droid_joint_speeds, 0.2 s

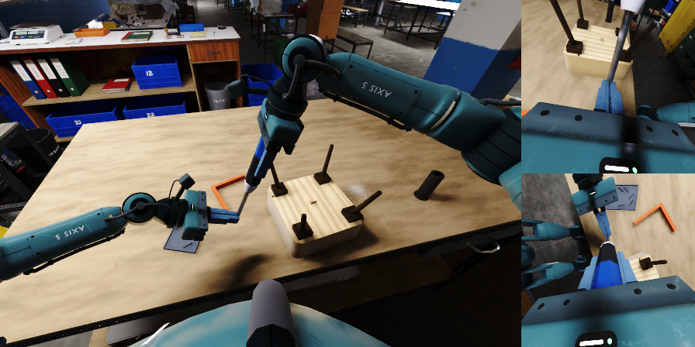R joints 88 20 -76 91 -81 88 -29, 447 17 294, -9 32 -94, 98 18 -3, 31. L joints 38 56 -65 109 -69 29 -61, 429 82 134, 24 -87 -43, -96 -26 0, 2. Torso joints 412. Base. Head 2 43. Camera 112 3 585, 73 3 -68, 4 -100 0

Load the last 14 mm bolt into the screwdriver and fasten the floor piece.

[0.00, 0.00, 0.00, 0.00, 0.00, 0.00, 0.00, 1.00, 0.00, 0.01, 0.00, 0.02, 0.00, 0.00, 0.01, 0.97, 0.000, 0.000, 0.000, 0.00, 0.00, 0.00]
